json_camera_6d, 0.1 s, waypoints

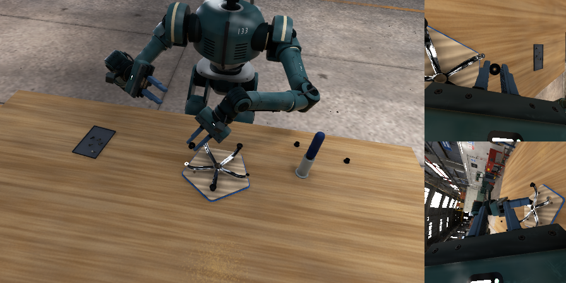R -160 -144 859, 75 58 -32, -44 80 40, 32. L -61 8 912, -67 64 38, -69 -72 -2, 21. Base. Camera 808, 6 -68 -73
{"right": {"position": [-0.160, -0.144, 0.859], "rotation": [-0.485, 0.162, -0.859, -0.443, 0.801, 0.401], "gripper": 0.032}, "left": {"position": [-0.061, 0.008, 0.912], "rotation": [-0.259, 0.274, -0.926, -0.692, -0.722, -0.020], "gripper": 0.021}, "base": [0.000, 0.000, 0.000]}

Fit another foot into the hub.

{"right": {"position": [-0.160, -0.144, 0.859], "rotation": [-0.485, 0.162, -0.859, -0.443, 0.802, 0.401], "gripper": 0.032}, "left": {"position": [-0.062, 0.031, 0.928], "rotation": [-0.608, 0.032, -0.793, -0.594, -0.682, 0.427], "gripper": 0.000}, "base": [0.000, -0.001, 0.000]}
